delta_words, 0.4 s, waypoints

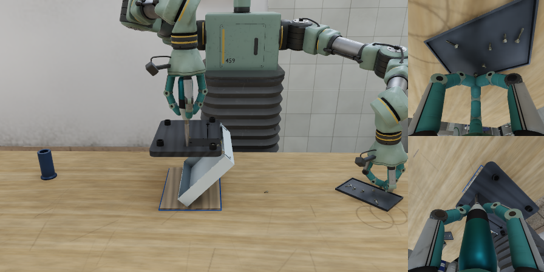R -41 251 802, 2 100 1, -12 -1 99, 23, tips 0 -19 146, 21 10 146, -13 9 146. L 503 496 844, 16 99 6, -76 8 65, 0, tips 0 8 131, 7 -5 131, -7 -4 130. Base. Camera 515, 0 37 93, 100 1 0

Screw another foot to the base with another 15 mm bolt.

R right 2 up 1 away 1 tipaway 0 close 15t500525486i467481477m530482475 L down 1 tipleft 1 close 1t500499500i497502498m502501499 B500499500
